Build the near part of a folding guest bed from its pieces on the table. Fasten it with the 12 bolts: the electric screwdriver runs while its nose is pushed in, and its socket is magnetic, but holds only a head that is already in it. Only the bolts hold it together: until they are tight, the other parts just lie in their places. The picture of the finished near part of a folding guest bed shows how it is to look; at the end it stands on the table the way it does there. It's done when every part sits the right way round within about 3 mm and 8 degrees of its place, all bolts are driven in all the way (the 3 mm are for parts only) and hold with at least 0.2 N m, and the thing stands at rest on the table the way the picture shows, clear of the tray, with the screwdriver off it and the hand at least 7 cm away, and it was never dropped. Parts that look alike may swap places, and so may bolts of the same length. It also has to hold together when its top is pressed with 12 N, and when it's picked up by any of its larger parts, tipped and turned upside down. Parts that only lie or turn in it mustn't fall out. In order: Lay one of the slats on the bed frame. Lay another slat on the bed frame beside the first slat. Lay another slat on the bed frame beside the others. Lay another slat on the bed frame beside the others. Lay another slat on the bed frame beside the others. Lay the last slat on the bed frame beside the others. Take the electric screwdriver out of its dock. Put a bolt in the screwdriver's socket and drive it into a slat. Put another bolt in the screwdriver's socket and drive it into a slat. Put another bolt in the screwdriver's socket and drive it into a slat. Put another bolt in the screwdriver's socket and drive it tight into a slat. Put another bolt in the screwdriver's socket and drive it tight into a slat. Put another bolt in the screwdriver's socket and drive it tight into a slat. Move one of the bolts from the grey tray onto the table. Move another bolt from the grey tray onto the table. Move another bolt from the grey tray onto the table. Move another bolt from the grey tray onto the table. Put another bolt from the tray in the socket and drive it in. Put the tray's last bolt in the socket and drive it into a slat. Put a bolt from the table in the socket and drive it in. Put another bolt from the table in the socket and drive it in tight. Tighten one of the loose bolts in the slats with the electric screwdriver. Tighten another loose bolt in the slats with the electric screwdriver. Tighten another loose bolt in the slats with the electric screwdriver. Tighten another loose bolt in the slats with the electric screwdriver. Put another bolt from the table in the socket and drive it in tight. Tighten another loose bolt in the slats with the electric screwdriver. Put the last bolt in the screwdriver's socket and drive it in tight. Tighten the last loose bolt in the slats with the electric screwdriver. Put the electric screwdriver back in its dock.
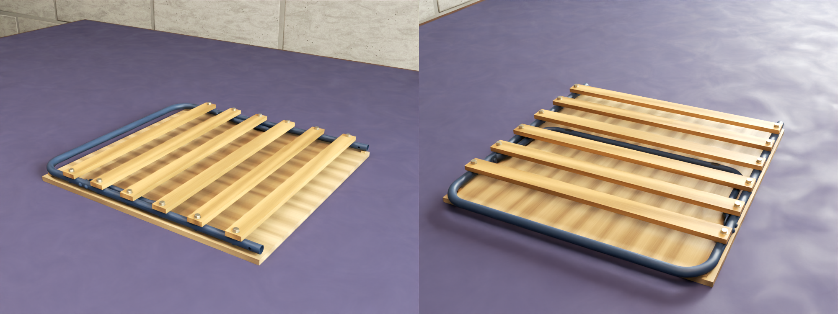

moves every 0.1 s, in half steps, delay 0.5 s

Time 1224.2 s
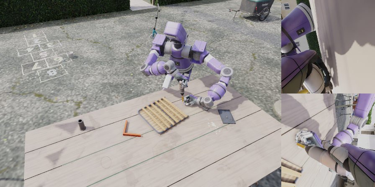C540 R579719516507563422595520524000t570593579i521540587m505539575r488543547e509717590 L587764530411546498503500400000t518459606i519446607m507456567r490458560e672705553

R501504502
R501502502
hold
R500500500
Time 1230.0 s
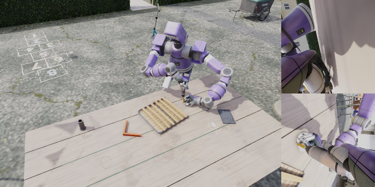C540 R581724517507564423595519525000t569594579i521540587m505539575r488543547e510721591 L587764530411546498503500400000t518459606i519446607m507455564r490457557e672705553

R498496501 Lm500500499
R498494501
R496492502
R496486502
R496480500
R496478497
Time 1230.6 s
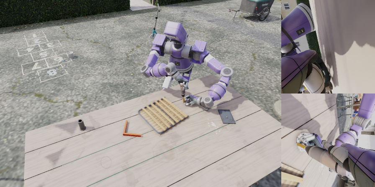C540 R581723517507563423595519525000t569594579i521540587m505539575r488543547e510721591 L587764530411546498503500400000t518459606i519446607m507455564r490457556e672705553

R496476495 Li501505497
R497478493 L498504501t500496498
R498480490
R498488492
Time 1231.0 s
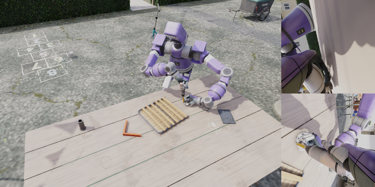C540 R581722517507563422595519524000t569594579i521540587m505539575r488543547e509720591 L587764530411546498503500400000t518459606i519446608m507455563r490457556e672705553

L500504500
hold
hold
hold
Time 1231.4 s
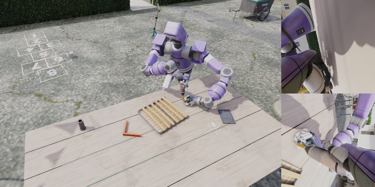C540 R580717516507563422595520525000t569594579i521540587m505539575r488543547e510717589 L587764530411546498503500400000t518458605i520448607m507455563r490457556e672705553

hold
hold
hold
hold
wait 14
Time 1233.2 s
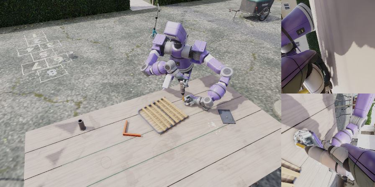C540 R580717515507563422595520524000t569594579i521540587m505539575r488543547e510717589 L587764530411546498503500400000t518458605i520448606m507455563r490457556e672705553

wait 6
R498496501 L503504501i500503499
R488490503 L510496502t500498499i500502500m500500502r500501502
R477482507501502497500 L521486501t500501500i499499500m500500506r500502506
R464472508 L529470501t500507501i499493501m500503508r500501507
R454464506 L532460502498500501500t500504501i499497501m500501505r500500506
R445456500501502502500 L529446501499496498500t500507501i499493501r500501505
R435452493502504504500 L528434502500492496500t500502500i500498500m499500502
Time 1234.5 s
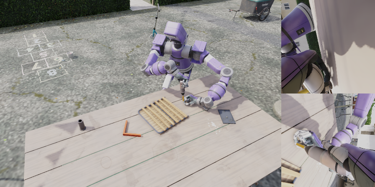C540 R579716516507563422595520524000t569594579i521540587m505539575r488543547e509716589 L587764530411546498503500400000t518458606i519448607m507455564r490457556e673705553

R421460487503506505500 L524420504502486490500t500504500i500496500m499500502
R410470483502508508500 L525410506503478483500i500498500m500500502
R404482479502508510500 L527406505506468475500m500500502
R398486477502508513500 L530404503509460472500m500500502
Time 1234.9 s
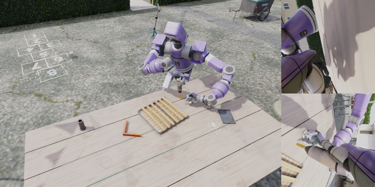C540 R570710516507562422595519523000t569594579i521540587m505539575r488543547e504714591 L594756530411546496504500400000t518463607i518443608m507457571r490459564e679701557

R398494476502508513500 L534410502512456470500
R395500475503510512500 L537412498514454469500
R399508475503510512500i500498494 L538422495518454469500
R401516474503508512500 L539428493521452470500
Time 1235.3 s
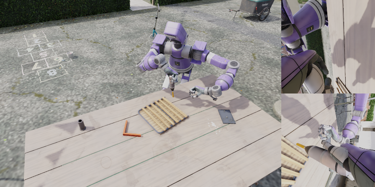C540 R551703513499563422595524519000t569594579i521540586m505539575r488543547e498707593 L600738530420557483520500402004t518467606i518439608m506457573r490460566e689694566

R407526476503508512500 L540432490524450471500
R416534478503508512500 L542432487526450472500
R434538483502508510500 L543434484528450476500
R452538487501506506500 L546438480532450478500
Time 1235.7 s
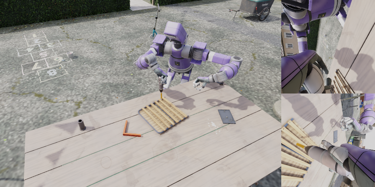C540 R529703508489563423594532513000t569594579i521540586m505539575r488543547e493703596 L608721529443575466551500414004t518467607i518439608m506457574r490460566e695690575

R475524494 L547440478533450482500
R493508499 L546442476533452485500
L550444474533452486500e482476475
L547450473532454489500
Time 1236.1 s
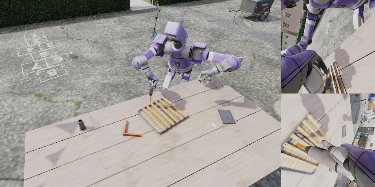C540 R511710503481564425592539509000t569594579i521540586m505539575r488543547e490703598 L618707526472590466578501438004t518467607i518439608m506457574r490460566e695688575

L542456476529460491500
L535468481523470493500
L521480488514482496500
L507492497
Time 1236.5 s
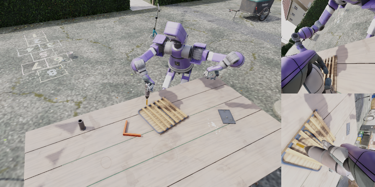C540 R507714502479563425591540508000t569594579i521540586m505539575r488543547e490704598 L629695522493598483595502469004t518467607i518439608m506457574r490460566e691684570

L500498500500498500500
hold
hold
hold
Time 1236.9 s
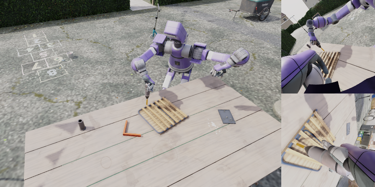C540 R507714502479563425591540508000t569594579i521540586m505539575r488543547e490703599 L636688518499600500600501492004t518467607i518439608m506457574r490460566e687681566

hold
hold
hold
hold
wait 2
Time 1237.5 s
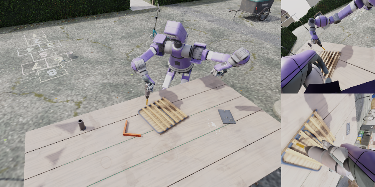C540 R508714502479563425591540508000t569594579i521540586m505539575r488543547e490703599 L636688518499600500600501493004t518467607i518439608m506457574r490460566e687681566

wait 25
R500500504
R500504509
R499506512
R499508512
hold
hold
hold
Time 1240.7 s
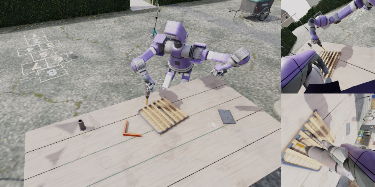C540 R508714503479563425591540508000t569594579i521540586m505539575r488543547e489704599 L636688518499600500600501493004t518467607i518439608m506457574r490460566e687681566

hold
R501498502
hold
hold
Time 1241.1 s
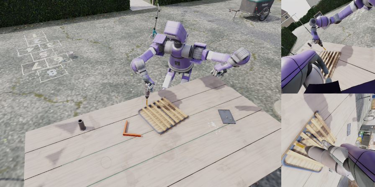C540 R507716504479563425591540508000t569594579i521540586m505539575r488543547e488706600 L636688518499600500600501493004t518467607i518439608m506457574r490460566e687681566

hold
hold
hold
hold
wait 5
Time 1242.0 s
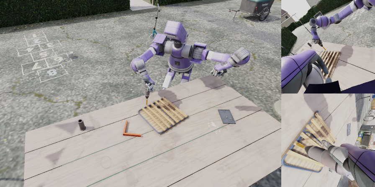C540 R507716504479563425591540508000t569594579i521540586m505539575r488543547e488706600 L636688518499600500600500493004t518467607i518439608m506457574r490460566e687681566

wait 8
R501500502
R503502501
R503502501
R503502501
R501502502
hold
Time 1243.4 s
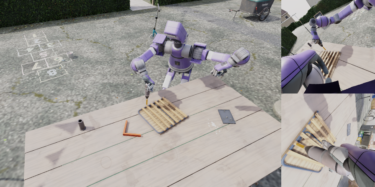C540 R507716504479563425591540508000t569594579i521540586m505539575r488543547e488706600 L636688518499600500600501493004t518467607i518439608m506457574r490460566e687681566

R499500503
hold
R501500502
R500500500
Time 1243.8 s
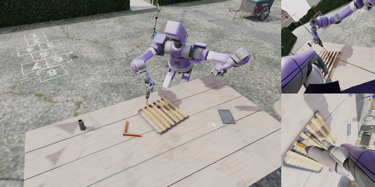C540 R508717504479563425591540508000t569594579i521540586m505539575r488543547e489706601 L636688518499600500600501493004t518467607i518439608m506457574r490460566e687681566

hold
R500500500
R501500502
R501502502
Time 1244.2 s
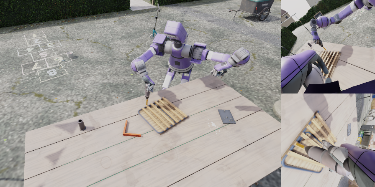C540 R508717505479563425591540508000t569594579i521540586m505539575r488543547e488707601 L636688518499600500600501493004t518467607i518439608m506457574r490460566e687681566

hold
R500500500
R500500500
hold
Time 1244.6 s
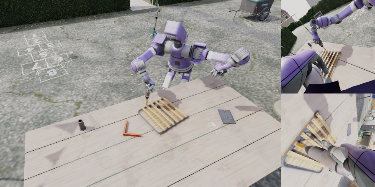C540 R508718504479563425591540508000t569594579i521540586m505539575r488543547e488707601 L636688518499600500600501493004t518467607i518439608m506457574r490460566e687681566

R501500502
R501500502
hold
R500502500
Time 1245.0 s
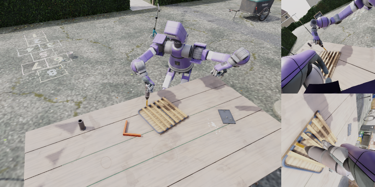C540 R507718504479563425591540508000t569594579i521540586m505539575r488543547e488707601 L636688518499600500600501493004t518467607i518439608m506457574r490460566e687681566

hold
R501498502
hold
R500498500
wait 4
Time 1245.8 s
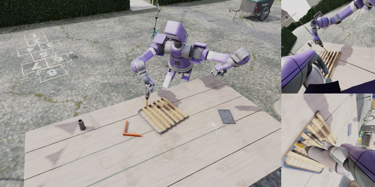C540 R508719505479563425591540508000t569594579i521540586m505539575r488543547e488707601 L636688518499600500600501493004t518467607i518439608m506457574r490460566e687681566

hold
hold
hold
hold
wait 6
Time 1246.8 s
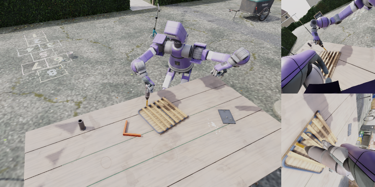C540 R508719504479563425591540508000t569594579i521540586m505539575r488543547e488707601 L636688518499600500600500493004t518467607i518439608m506457574r490460566e687681566

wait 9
R501500502
R503500501
R503502501
hold
R499500503
R496500502i500498494
R493500499
R496500497
R503500496
R505498497
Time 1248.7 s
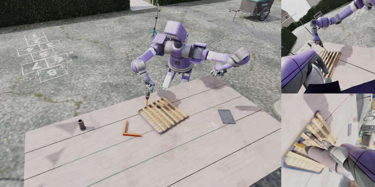C540 R508719505479563425591540508000t569594579i521540586m505539575r488543547e488707601 L636687518499600500600501493004t518467607i518439608m506457574r490460566e687681566

R507498501
R503498505
R499498507
R493498503
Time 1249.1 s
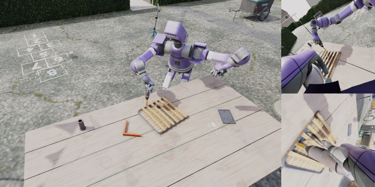C540 R507719504479563425592539508000t569594579i521540586m505539575r488543547e489707601 L636688518499600500600501493004t518467607i518439608m506457574r490460566e687681566

R493500499
R496500495
R504500494
R507498497
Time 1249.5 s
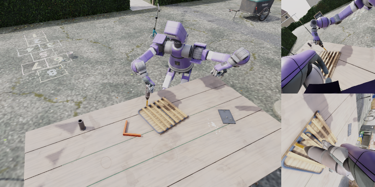C540 R508719505479563425591540508000t569594579i521540586m505539575r488543547e488708601 L636688518499600500600501493004t518467607i518439608m506457574r490460566e687681566

R507498501
R503498505
R497498508
R494500505
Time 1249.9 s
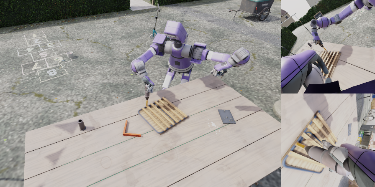C540 R507719504479563425592539508000t569594579i521540586m505539575r488543547e489707601 L636687518499600500600501493004t518467607i518439608m506457574r490460566e687681566

R493500499
R497500495
R502500495
R506500499
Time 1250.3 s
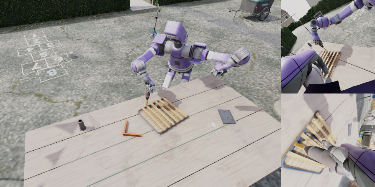C540 R508719504479563425591540508000t569594579i521540586m505539575r488543547e488708601 L636688518499600500600501493004t518467607i518439608m506457574r490460566e687681566

R505498502
hold
R498498501
hold
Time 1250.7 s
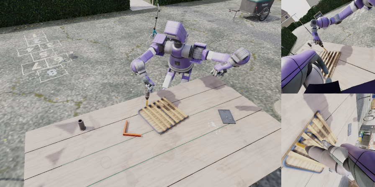C540 R507719504479563425592539508000t569594579i521540586m505539575r488543547e489707601 L636688518499600500600501493004t518467607i518439608m506457574r490460566e687681566

hold
hold
hold
Re525530488
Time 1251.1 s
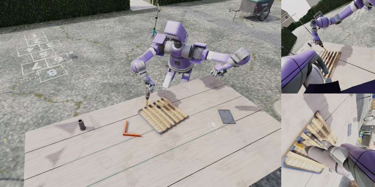C540 R508719504479563425591540508000t569594579i521540586m505539575r488543547e489707601 L636688518499600500600500493004t518467607i518439608m506457574r490460566e687681566

hold
hold
R498500501501500502500
hold
hold
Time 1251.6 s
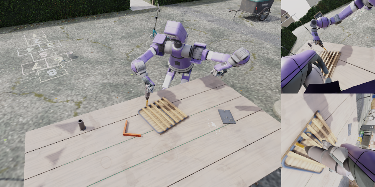C540 R508719504479563425591540508000t569594579i521540586m505539575r488543547e491710600 L636688518499600500600501493004t518467607i518439608m506457574r490460566e687681566

hold
hold
hold
hold
hold
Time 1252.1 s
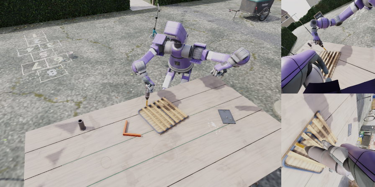C540 R508718504479563425591540508000t569594579i521540586m505539575r488543547e492711599 L636687518499600500600501493004t518467607i518439608m506457574r490460566e687681566

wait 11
R500502500
R500504500
R500506500
R499508498
R499510498
R499510498
R499510498
hold
hold
hold
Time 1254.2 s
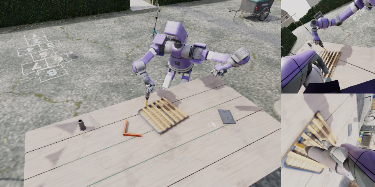C540 R508719504479563425591540508000t569594579i521539586m505539575r488543547e492711599 L637687518499600500600501493004t518467607i518439608m506457574r490460566e687681566

Ri500498494
hold
hold
hold
